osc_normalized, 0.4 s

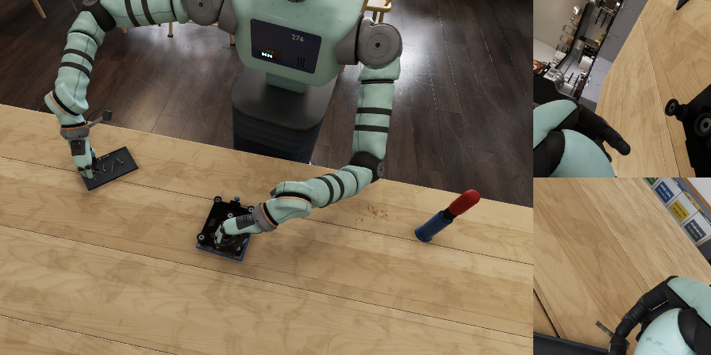R 532 -395 808, -2 3 -100, 89 45 0, 0, tips 15 34 90, 16 46 91, 6 37 55. L 615 37 856, 37 -13 -92, -41 87 -29, 17, tips 13 -19 105, 13 -60 105, 6 -37 62. Base. Camera 846 158 1554, -53 -12 -84, -32 94 7

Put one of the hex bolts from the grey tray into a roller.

[0.041, 0.262, 0.039, -0.092, -0.064, 0.455, 1.00, 0.000, 0.000, 0.000, 0.000, 0.000, 0.000, 0.000, 0.000, 0.000, 0.041, 0.305, 0.007, -0.131, -0.357, 0.196, 0.59, 0.000, 0.000, 0.000, 0.000, 0.000, 0.000, 0.000, 0.000, 0.000, 0.000, 0.000, 0.000]
